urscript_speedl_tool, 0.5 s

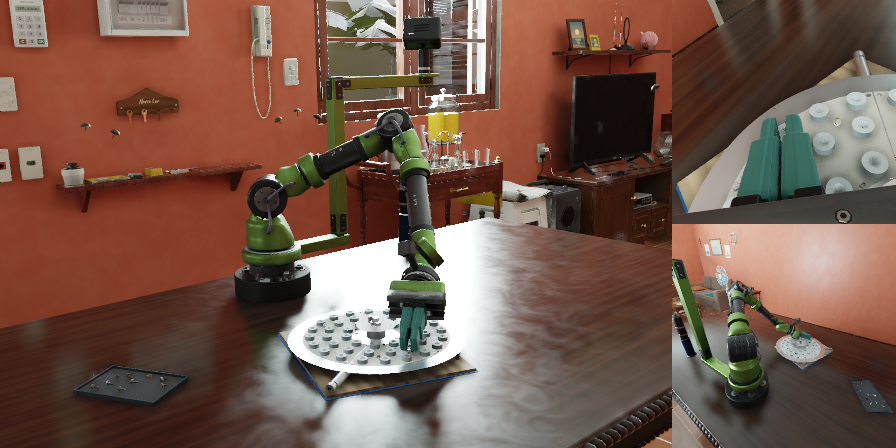R 105 422 1046, -23 39 -89, -97 1 26, 6. Camera 1228, -1 21 98, 100 3 0

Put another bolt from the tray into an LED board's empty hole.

speedl(in_tool([-0.003, 0.006, 0.000, 0.00, -0.02, 0.00]), a=5)
rq_move(255)
